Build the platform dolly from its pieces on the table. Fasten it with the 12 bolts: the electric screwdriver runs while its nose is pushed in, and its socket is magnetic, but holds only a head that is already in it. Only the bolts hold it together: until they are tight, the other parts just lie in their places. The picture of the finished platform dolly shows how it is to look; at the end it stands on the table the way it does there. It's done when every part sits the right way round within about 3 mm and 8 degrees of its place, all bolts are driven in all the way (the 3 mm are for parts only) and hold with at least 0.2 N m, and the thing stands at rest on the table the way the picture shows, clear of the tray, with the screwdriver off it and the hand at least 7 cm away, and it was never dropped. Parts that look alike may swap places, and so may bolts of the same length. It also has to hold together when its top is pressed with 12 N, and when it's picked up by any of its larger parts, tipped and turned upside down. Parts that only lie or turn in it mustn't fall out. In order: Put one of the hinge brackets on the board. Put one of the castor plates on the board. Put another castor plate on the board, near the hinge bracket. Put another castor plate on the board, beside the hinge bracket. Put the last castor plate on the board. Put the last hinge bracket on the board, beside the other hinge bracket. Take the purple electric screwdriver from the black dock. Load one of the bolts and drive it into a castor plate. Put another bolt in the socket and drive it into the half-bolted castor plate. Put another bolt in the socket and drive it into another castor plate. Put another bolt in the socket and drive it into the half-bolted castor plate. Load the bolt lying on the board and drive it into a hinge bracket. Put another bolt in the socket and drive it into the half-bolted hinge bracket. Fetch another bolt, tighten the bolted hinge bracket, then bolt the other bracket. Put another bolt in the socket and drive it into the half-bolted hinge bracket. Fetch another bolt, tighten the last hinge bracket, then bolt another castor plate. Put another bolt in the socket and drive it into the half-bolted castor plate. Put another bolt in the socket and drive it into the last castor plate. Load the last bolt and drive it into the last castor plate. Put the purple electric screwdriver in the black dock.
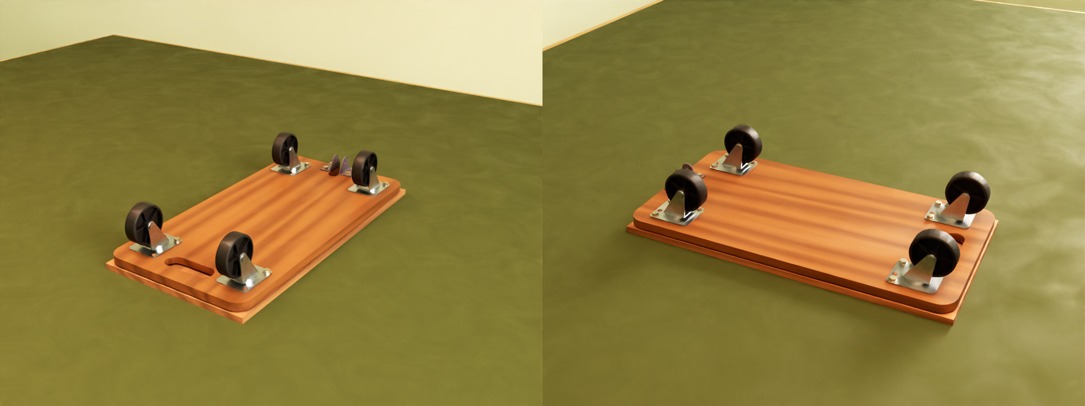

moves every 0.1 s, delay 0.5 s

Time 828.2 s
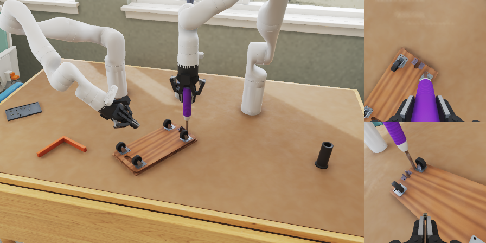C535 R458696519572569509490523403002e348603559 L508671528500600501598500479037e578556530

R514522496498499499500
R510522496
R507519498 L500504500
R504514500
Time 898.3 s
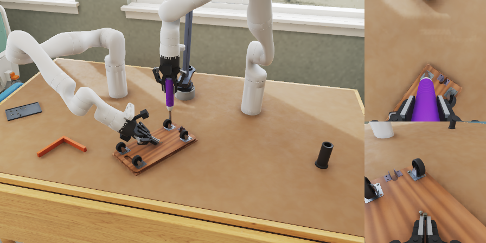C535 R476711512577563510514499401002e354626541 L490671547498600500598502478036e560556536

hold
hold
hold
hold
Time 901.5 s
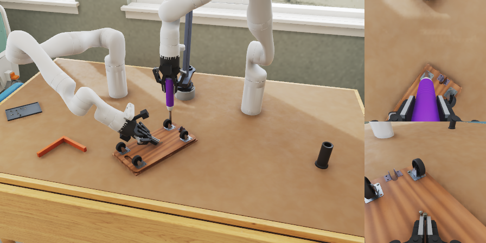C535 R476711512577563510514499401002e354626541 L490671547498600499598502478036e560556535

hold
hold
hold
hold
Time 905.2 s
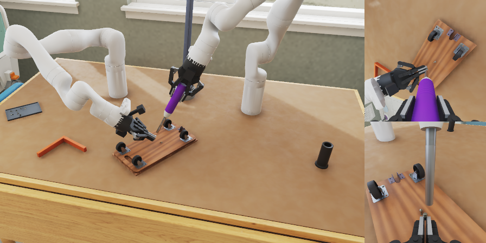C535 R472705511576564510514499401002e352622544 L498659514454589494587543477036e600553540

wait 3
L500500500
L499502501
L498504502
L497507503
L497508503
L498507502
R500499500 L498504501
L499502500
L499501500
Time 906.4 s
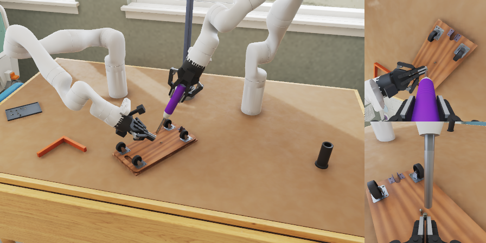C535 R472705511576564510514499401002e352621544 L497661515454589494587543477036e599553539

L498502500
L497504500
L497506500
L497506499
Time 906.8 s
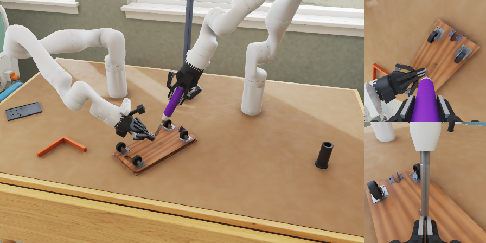C535 R472705511576564510514499401002e352621544 L496664515454589494587543477036e597553538

L497504499
L498501500
L501497500
L502496501
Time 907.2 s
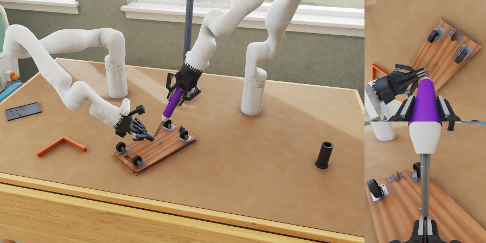C535 R472706511576564510513499401002e352621544 L496665515454589494587543477036e596553537

hold
L500499500
hold
hold
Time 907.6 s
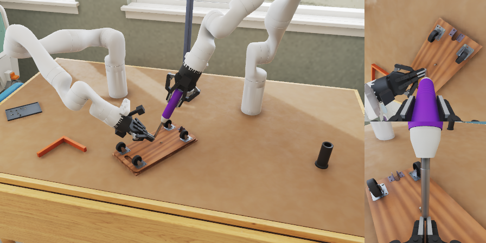C535 R472706511576564510513499401002e352621544 L495665515455589494587543477036e595553536

hold
hold
hold
hold
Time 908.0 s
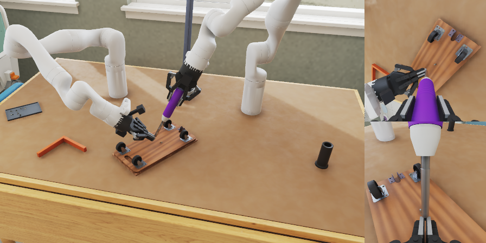C535 R472705511576564510514499401002e352621544 L496664515455589494587543477036e596553537

hold
hold
R500500500500500500514
R500500500500500500506
L499499500
hold
L501498500
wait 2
R498499500 L500498501
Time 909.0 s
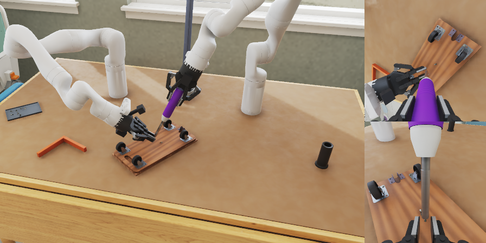C535 R473705511576564510514499401021e352621544 L495664515454589494587543477036e596553537

R496496500 L501497501
R490491499 L502493503500500499500
R485485499 L502491507500500497500
R480480501 L500488517501500493500
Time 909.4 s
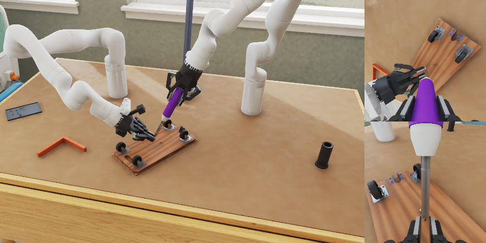C535 R472705511576564510514499401012e352621544 L496664515454589494587543477036e597553537

R479478505 L496487528502500489500
R482481506 L493487536501500486500
R488487505 L492488539501500484500
R494492505 L492490540501500483500
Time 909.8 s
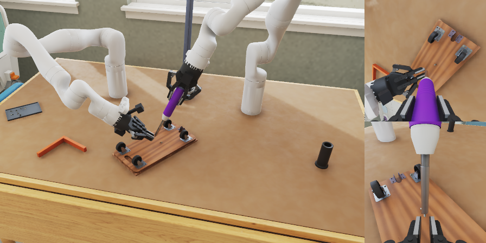C535 R471703511576564510514499401012e351620546 L496663516455589494587543477036e597553538

R497496503 L491492540502500484500
L492498537502500485500
L494508526501500489500
L497517516501500494500
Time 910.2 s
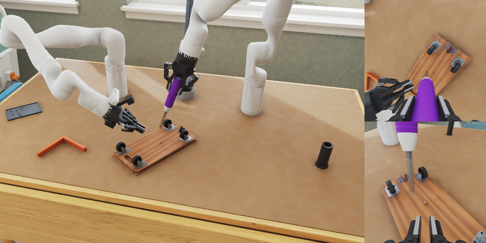C535 R462695513576564509513499401012e346615553 L495658526468595496593530478036e589549545

L499522507
L500521503
L500515500
L501509500
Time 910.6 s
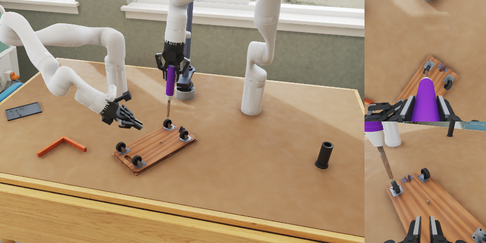C535 R460693514576564510514499401012e345613556 L491655543492600498597508479036e572550543

hold
hold
hold
hold
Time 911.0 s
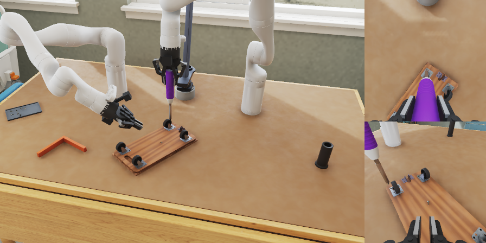C535 R460693514576564510514499401012e345614555 L490664547497600499598502479036e564553540

L500499499500500499500
hold
hold
hold
hold
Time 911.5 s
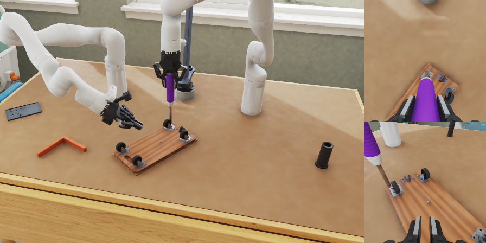C535 R460693514576564510514499401012e345614555 L491666547497600499598503479036e563553539

L500500500
L499502500
L499503500
L500502501
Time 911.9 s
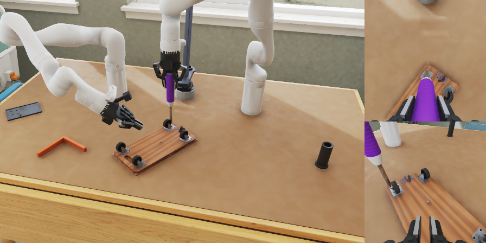C535 R460693514576564510514499401012e345614555 L491666547498600499598502479036e563554538

L500501500
L500500499
L500500499
L501500500
L501500501
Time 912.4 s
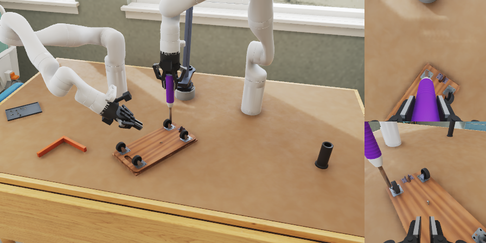C535 R460693514576564510514499401012e345614555 L490667547498600499598502479036e562554538

L500499501
L499499501
hold
L499500500
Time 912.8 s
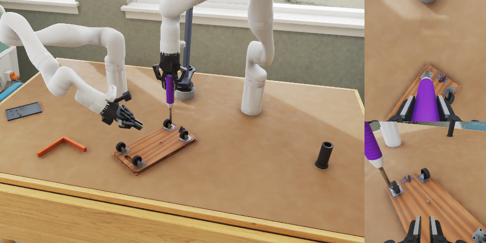C535 R460693514576564510514499401012e345614555 L490668547498600499598502479036e562554538

hold
L500500499
L500500499
L501501500
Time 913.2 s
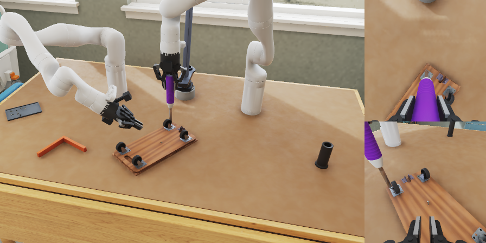C535 R460693514576564510514499401012e345614555 L490668547498600499598502479036e562554538

hold
L500499500
hold
hold
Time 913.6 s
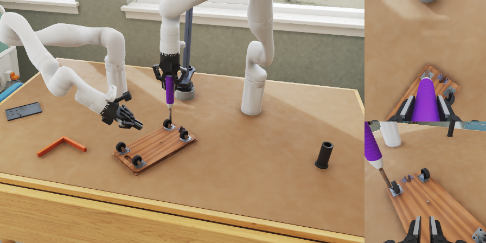C535 R460693514576564510514499401012e345614555 L490668547498600500598502479036e561555537

hold
hold
hold
hold
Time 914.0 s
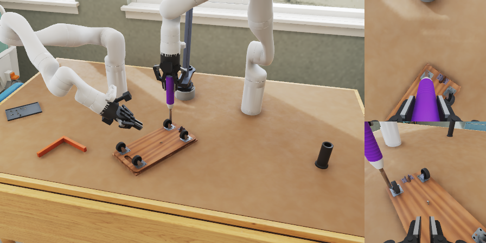C535 R460693514576564510514499401012e345614555 L490669547498600499598502479036e562554538

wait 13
R503501500
R508502499 L500500500
R514506499 L500502500
R519510498 L500503500
R522514498 L500503500
R521518498 L500505500
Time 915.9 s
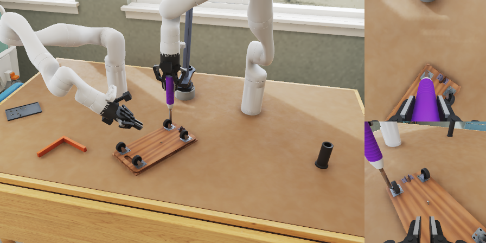C535 R460693514576564510513499401012e345614555 L490669547498600499598502479036e561555537

R517521498 L500506500
R514522498 L500505500
R510520498
R507517498 L500504500
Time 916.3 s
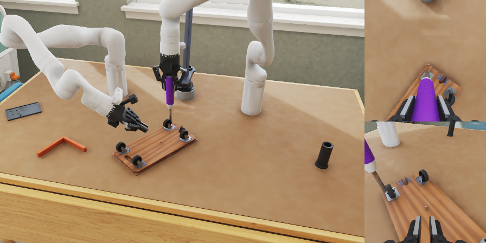C535 R467696513576564510514499401012e348615551 L490669547498600499598502479036e561555537

R504513498
R502510500 L500504500
R500507500
R499506500
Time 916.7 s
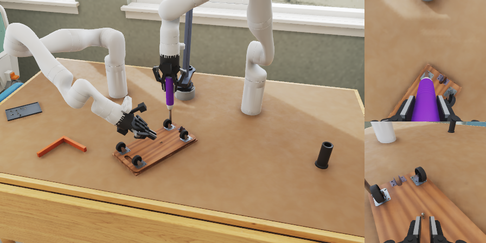C535 R474705512576564510514500401012e353620544 L490670547498600499598501479036e560555537

R500505500 L501505499
R500504500
R500505500
hold
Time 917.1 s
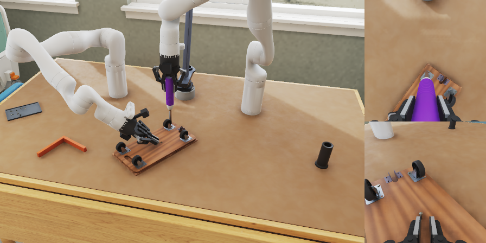C535 R476710512576564510514499401012e355624541 L490670547498600499598501479036e560555537

L501505500
hold
hold
hold
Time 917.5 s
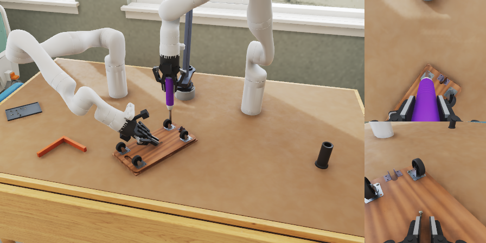C535 R476711512576564510514499401012e354625541 L490670547498600499598502479036e560555537

hold
hold
L501505499
hold
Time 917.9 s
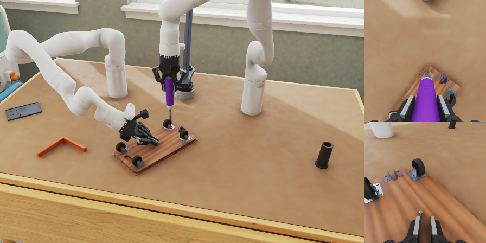C535 R476711512577564510514499401012e354625541 L490671547498600499598502479036e560555537

hold
hold
L501505500
hold
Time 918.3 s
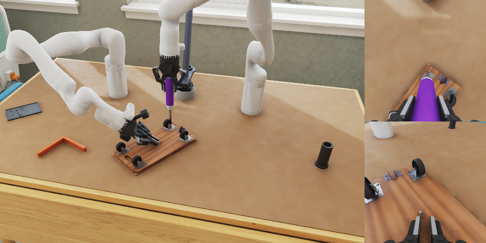C535 R476711512577564510514499401012e354625541 L490671547498600499598502479036e560555537

hold
hold
hold
hold
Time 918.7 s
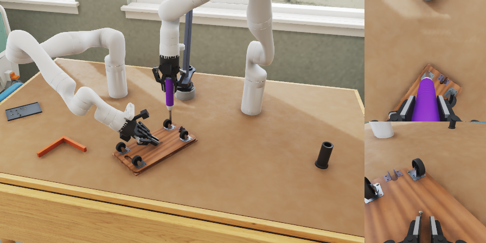C535 R476711512577564510514499401012e354625541 L490671547498600499598502479036e560555537

hold
hold
hold
hold
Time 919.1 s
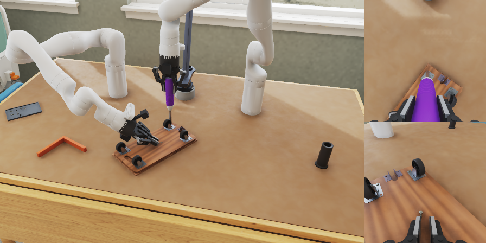C535 R476711512577564510514499401012e354625541 L490671547498600499598502479036e560555537

hold
hold
hold
hold
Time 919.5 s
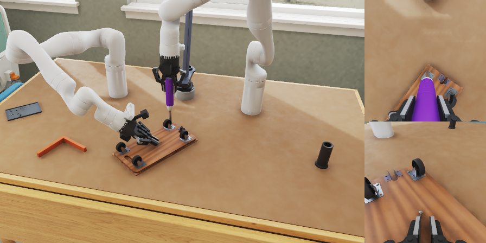C535 R476711512577564510514499401012e354625541 L490671547498600499598502479036e560555537

hold
hold
hold
hold
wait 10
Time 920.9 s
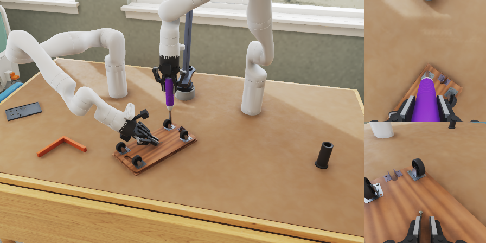C535 R476711512577564510514499401012e354625541 L490671547498600499598502479036e560555537

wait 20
L501503499
L501500499
L502498499
L502494500
L502490500
R500503500 L501481500
R500501500 L500475500
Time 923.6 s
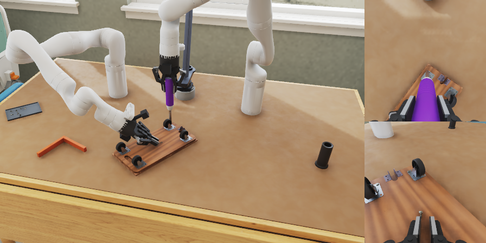C535 R476711512577564510514499401012e354625541 L490671547498600499598502479036e560555537

R500496500 L503472496
R501491500499500503508 L509471492500499500500
R501486500499500507500 L517476484500497500500
R502486501498500511500 L525483476500496499500
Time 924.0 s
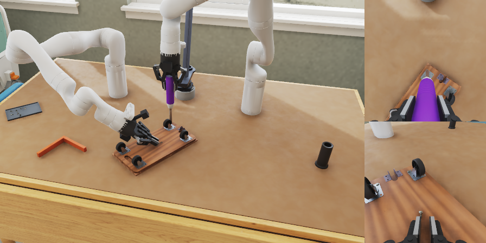C535 R476711512577563510514499401012e354625541 L490667547498600499598502479036e562554538

R501488501498500515500 L531489470501496499500
R502490502498500519500 L536492467500495499500
R502491503497500521500 L537494466500495500500
R503491503497500522500 L537494466500495500500
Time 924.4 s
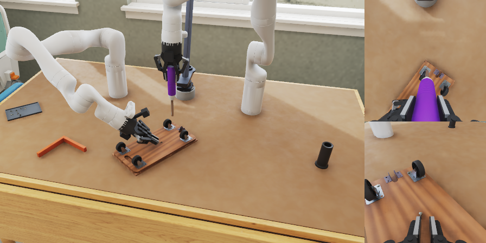C535 R476708512575566510514499401014e355622541 L493656544498600499598502480036e567551542

R502491502497500522500 L537494465500495499500
R503491501497500522500 L537495466500495499500
R502492502497500522500 L537495466500494499500
R503491501497500521500 L537495466500494499500
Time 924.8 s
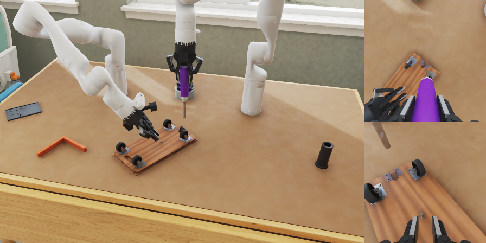C535 R477703513554584507514500401020e378592541 L508651530498600500599502487036e582548548

R502495501497500519500e551487507 L536495466500495499500
R502500501497500516500 L536495467500495499500
R501507501498500511500 L534495469500495499500
R500512500499500507500 L530495472499496499500
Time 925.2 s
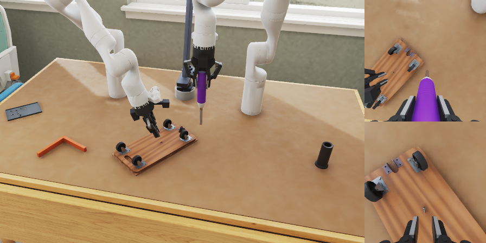C535 R478700514529595504514500401020e399577544 L522650517498600500600502493036e588547551

R500514500 L523497478500497499500
R501511501 L515498485500497500500
R500506500 L508499492
L503498497
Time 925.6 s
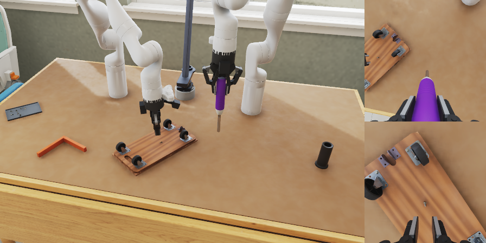C535 R478699514505600500513500401020e421570547 L537648503499600500600501501036e594547552

hold
hold
L500499500
R500500500
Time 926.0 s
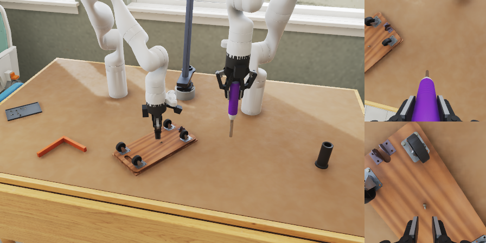C535 R479704514501600500513500401020e427572545 L546647495499600500600500506036e598548550

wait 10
R500500500500499500489
R500499500500498500500
R500498500500497500500
R500500499500495500500
R501503499500494500500
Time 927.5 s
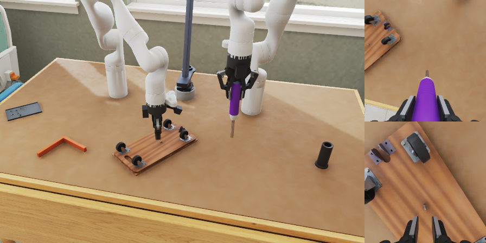C535 R479704514501600500513500401020e427573544 L547647494500600500600500506036e598548550

R501507500500495500500
R501509500500496500500
R500510500
R500508500
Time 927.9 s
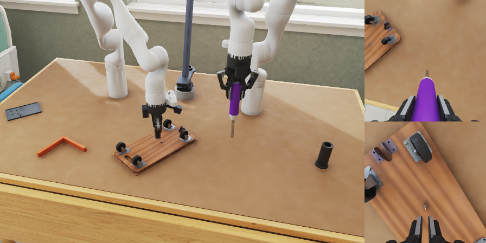C535 R478704514501600500517500401008e427573544 L547647494500600500600500506036e598548550

R500504500
hold
hold
hold
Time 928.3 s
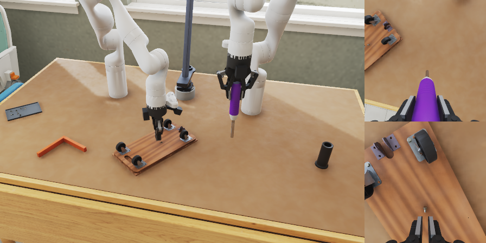C535 R479707514501600500524500403008e427574543 L547647494500600500600500506036e598548550

R500500500
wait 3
R500501500
R500503500
R500506500
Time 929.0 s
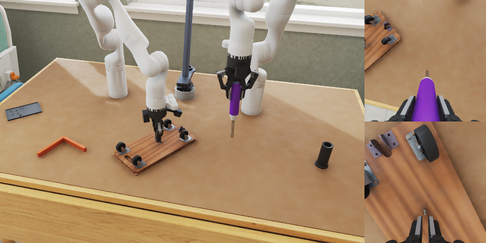C535 R479708514501600500524500403008e427575542 L547647494500600500600500506036e598548550

R500508501
R500508501
R500506500
R500503499
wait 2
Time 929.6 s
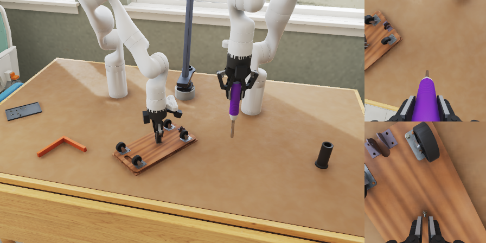C535 R479710514501600500524500403008e428576541 L547647494500600500600500506036e598548550

hold
hold
hold
hold
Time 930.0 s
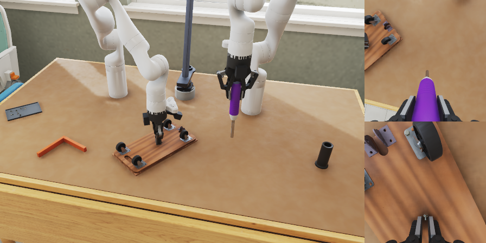C535 R479712514501600500524500403008e428577540 L547647494500600500600500506036e598548550

R500502499500500500495
hold
R500502500500500500492
hold
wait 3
